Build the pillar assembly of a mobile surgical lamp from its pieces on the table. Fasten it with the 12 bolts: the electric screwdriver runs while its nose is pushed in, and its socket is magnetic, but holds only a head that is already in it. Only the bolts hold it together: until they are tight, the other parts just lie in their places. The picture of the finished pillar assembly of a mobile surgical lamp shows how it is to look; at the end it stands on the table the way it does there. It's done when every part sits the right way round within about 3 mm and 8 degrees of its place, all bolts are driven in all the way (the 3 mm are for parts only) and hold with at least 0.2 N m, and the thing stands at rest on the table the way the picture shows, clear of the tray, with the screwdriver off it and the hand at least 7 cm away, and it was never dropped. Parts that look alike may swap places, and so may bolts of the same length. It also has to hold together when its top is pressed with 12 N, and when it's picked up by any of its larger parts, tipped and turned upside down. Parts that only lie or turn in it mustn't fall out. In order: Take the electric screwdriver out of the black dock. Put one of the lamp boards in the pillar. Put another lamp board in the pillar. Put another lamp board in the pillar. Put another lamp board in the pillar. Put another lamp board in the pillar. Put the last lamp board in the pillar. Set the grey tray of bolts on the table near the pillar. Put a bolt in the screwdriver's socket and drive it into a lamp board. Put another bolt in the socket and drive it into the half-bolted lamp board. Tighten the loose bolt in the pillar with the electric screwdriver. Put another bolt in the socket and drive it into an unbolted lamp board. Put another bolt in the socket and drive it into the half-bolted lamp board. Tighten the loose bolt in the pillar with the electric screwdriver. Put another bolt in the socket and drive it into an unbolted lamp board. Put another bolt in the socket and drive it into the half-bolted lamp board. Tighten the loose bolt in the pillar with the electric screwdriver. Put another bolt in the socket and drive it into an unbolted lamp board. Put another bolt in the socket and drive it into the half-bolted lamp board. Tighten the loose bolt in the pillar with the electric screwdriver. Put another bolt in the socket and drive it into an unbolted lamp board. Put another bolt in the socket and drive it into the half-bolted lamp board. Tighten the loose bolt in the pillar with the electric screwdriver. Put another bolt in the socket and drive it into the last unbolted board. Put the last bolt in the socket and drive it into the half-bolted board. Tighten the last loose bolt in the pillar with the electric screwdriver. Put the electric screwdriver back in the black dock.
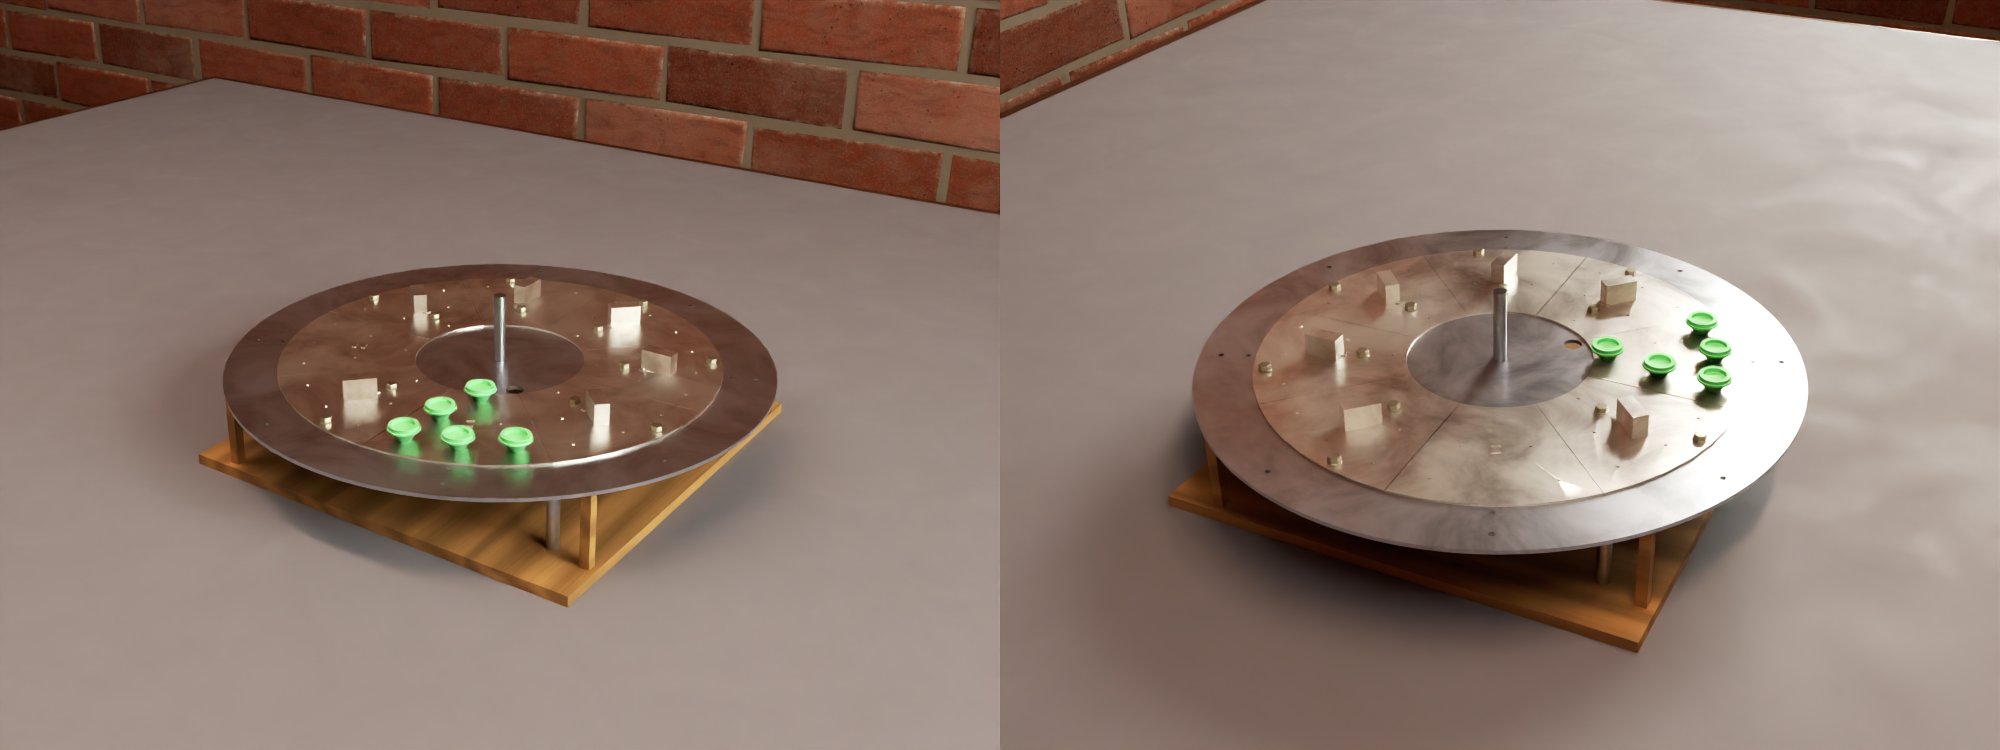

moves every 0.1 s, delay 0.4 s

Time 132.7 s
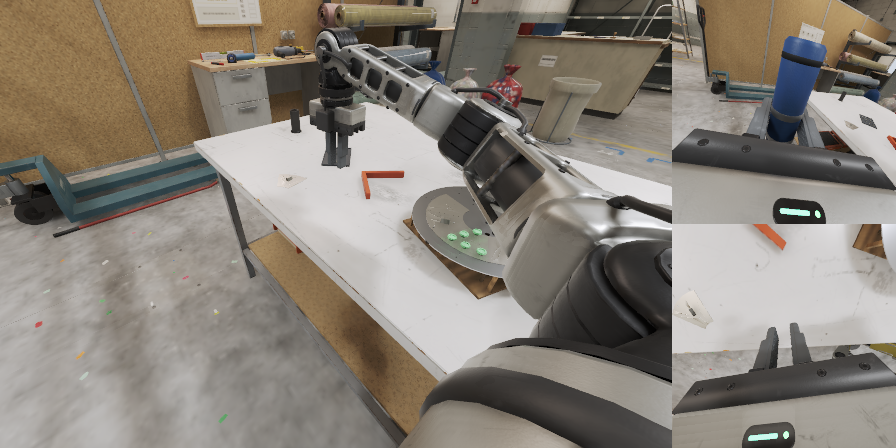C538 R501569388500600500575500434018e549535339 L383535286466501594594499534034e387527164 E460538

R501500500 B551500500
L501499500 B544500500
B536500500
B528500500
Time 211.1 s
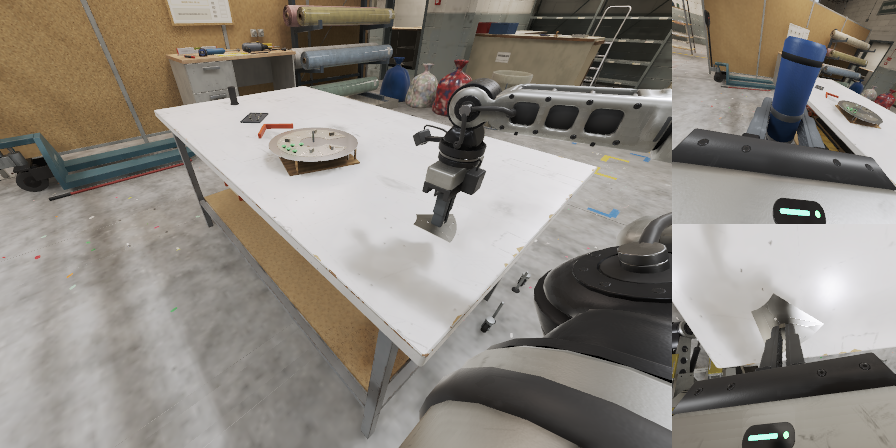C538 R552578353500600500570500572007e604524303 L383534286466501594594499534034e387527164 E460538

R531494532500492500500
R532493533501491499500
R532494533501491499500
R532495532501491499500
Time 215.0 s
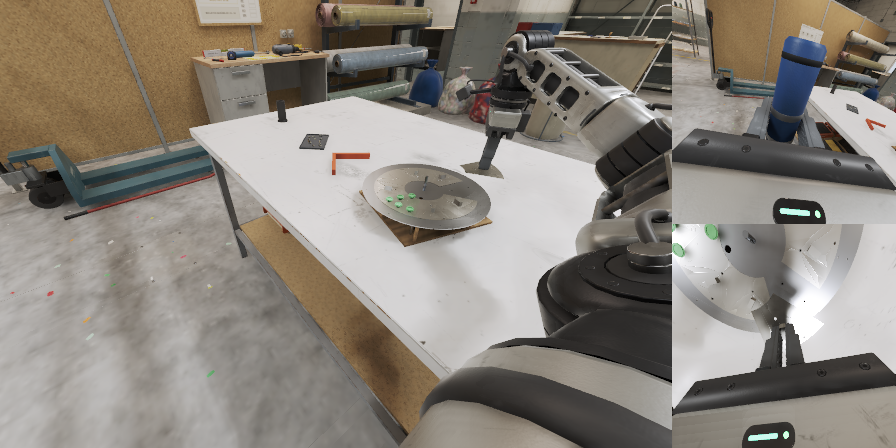C538 R584570387500600499541500591007e592535318 L383535286466501594594499534034e387528163 E460538

L501499500
hold
hold
hold
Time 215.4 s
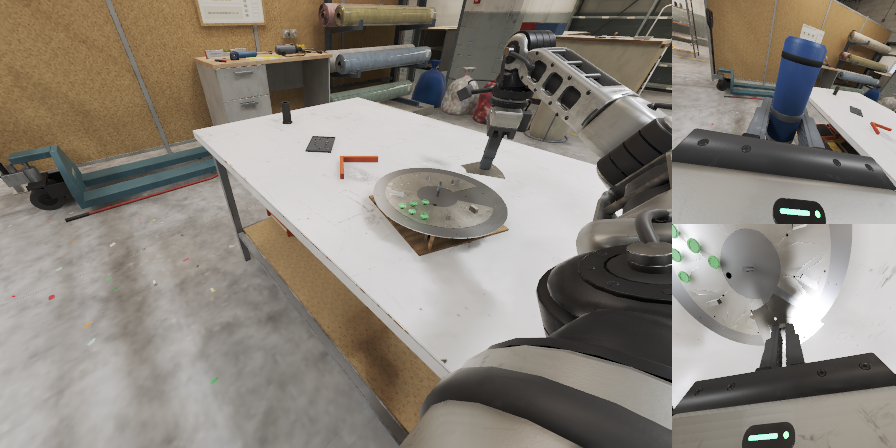C538 R584570387500600500542500591007e593535318 L383535286466501594594499534034e387528164 E460538

hold
hold
hold
hold
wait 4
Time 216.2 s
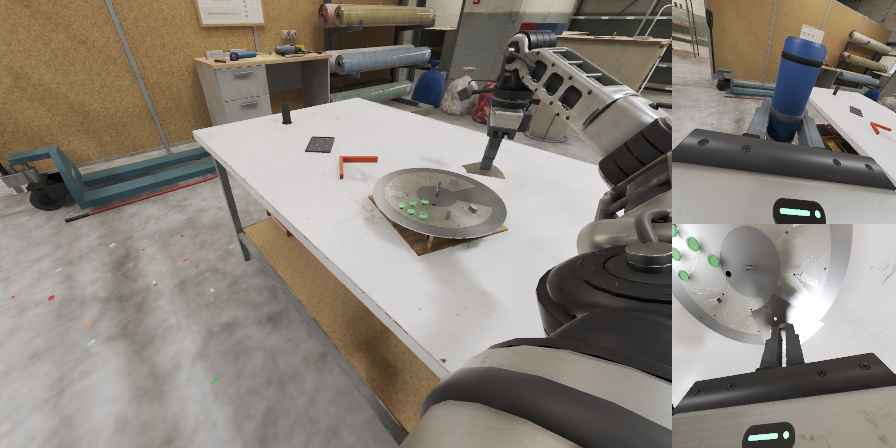C538 R584569387500600500542500591007e593535318 L383535286466501594594499534034e387528164 E460538

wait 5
R501501500
R501504500
R502509500
R503514501
R503519501501500500500
R503522500
R503522499501501500500
R501520500
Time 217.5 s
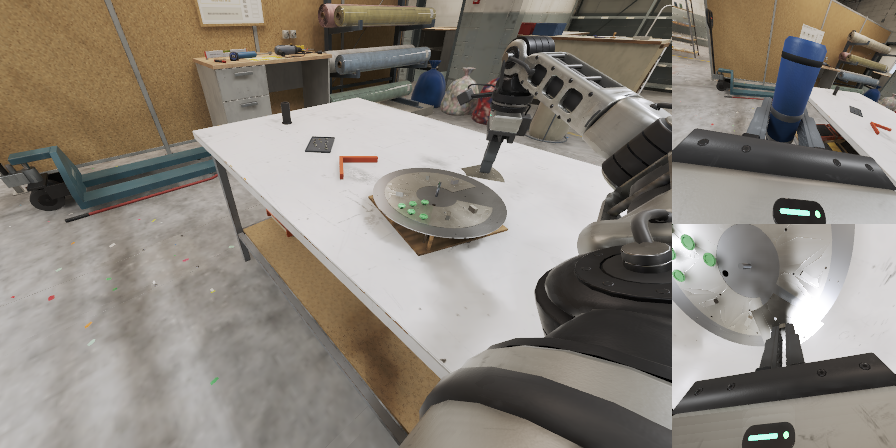C538 R585573387500600499542500591007e594535317 L383535286466501594594499534034e387528164 E460538

R500517500
R500514500
R500510500
R500507500
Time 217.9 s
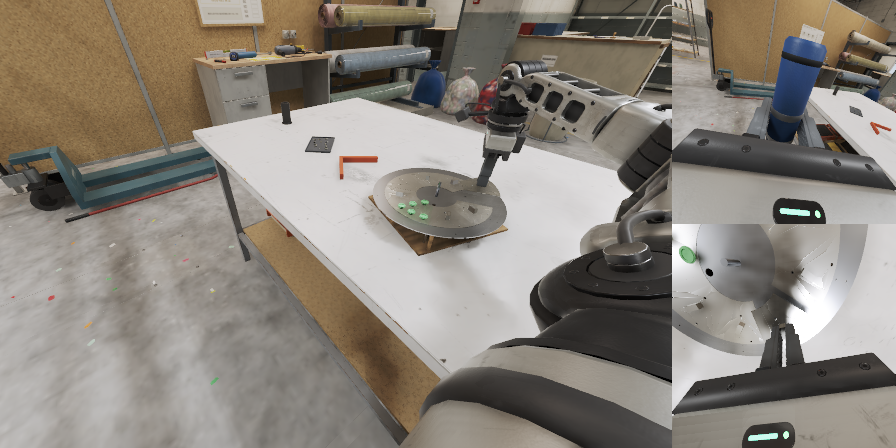C538 R586582387501600501543499590007e596533315 L383535286466501594594499534034e387528164 E460538

R500504500
R500502500
R500501500
R500501500
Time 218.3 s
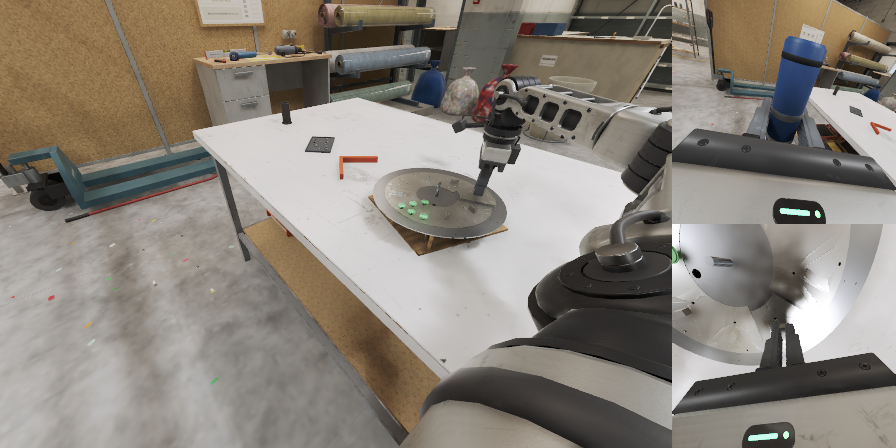C538 R586587387500600501543499590007e596533315 L383535286466501594594499534034e387528164 E460538

hold
hold
hold
hold
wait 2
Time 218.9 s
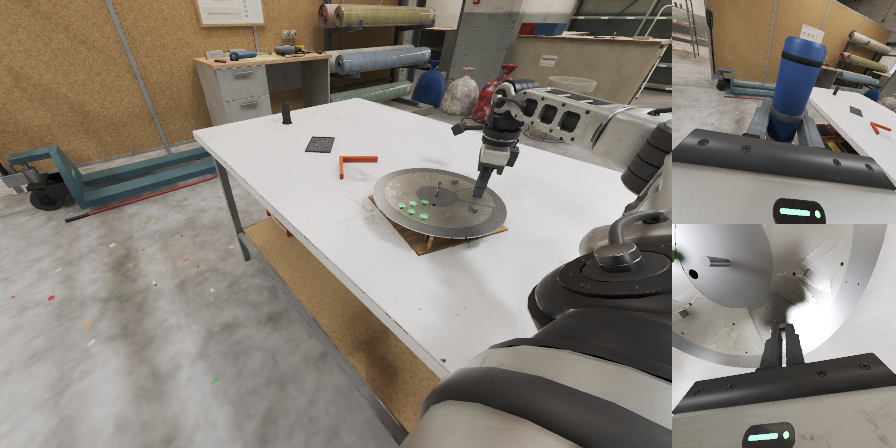C538 R586588387501600501543499590007e596533315 L383535286466501594594499534034e387528164 E460538

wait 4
R499501500
R498501500
R497501500
R497501500
R497501500
R497500501
hold
hold
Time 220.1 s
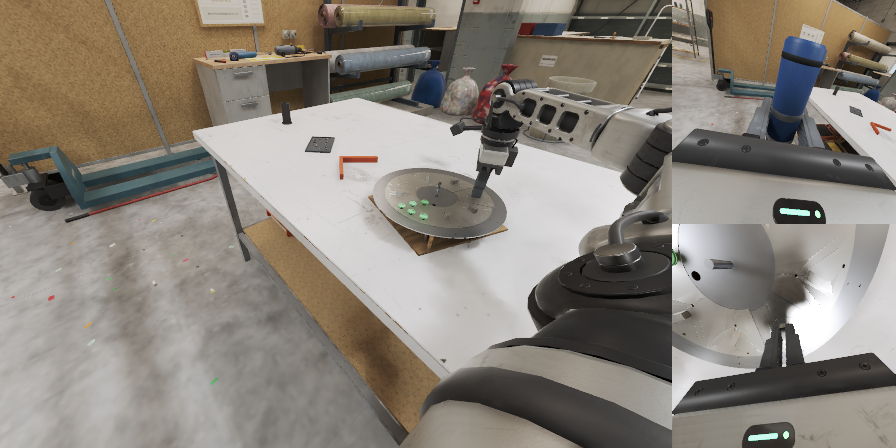C538 R585588387501600500543499590007e596533315 L383535286466501594594499534034e387528164 E460538

R500500500
hold
hold
hold
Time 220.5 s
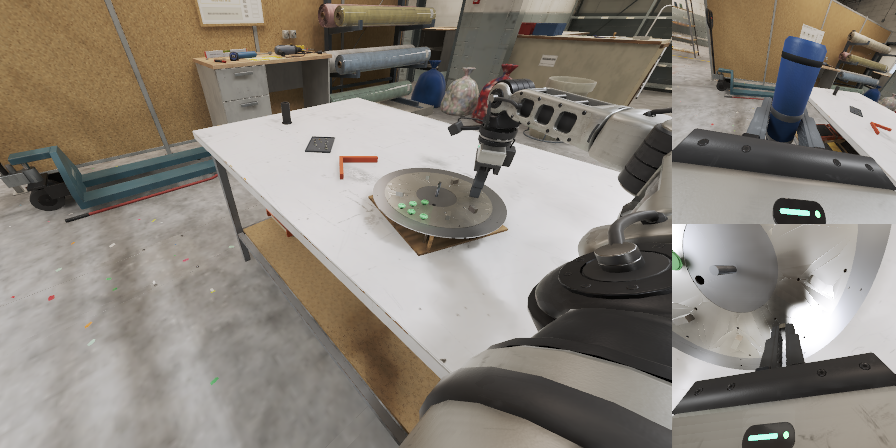C538 R584588387500600501543499590007e595534315 L383535286466501594594499534034e387528164 E460538

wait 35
R500500500500500500514
R500500500500500500511
hold
hold
hold
hold
hold
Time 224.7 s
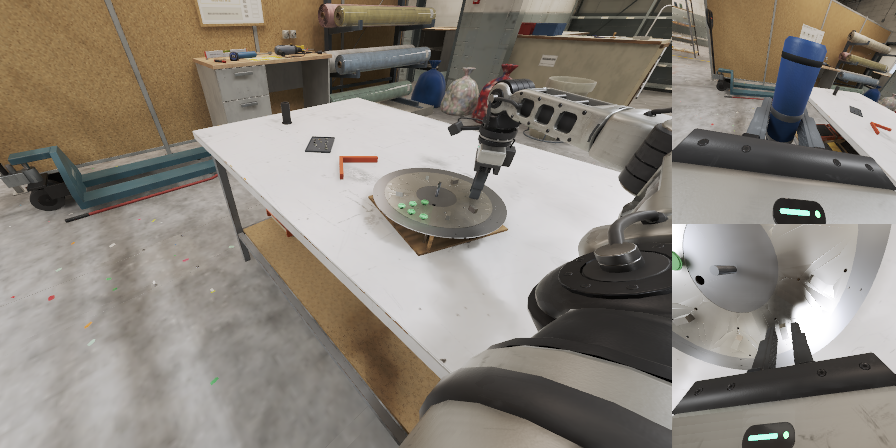C538 R584588387501600501543499590018e595534315 L383535286466501594594499534034e387528164 E460538

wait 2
R500497500
R500493500500502500500
R500487500500507500500
R500482499500514500540
R498479501500522500540
R494479502500528500540
R489482504500533500540
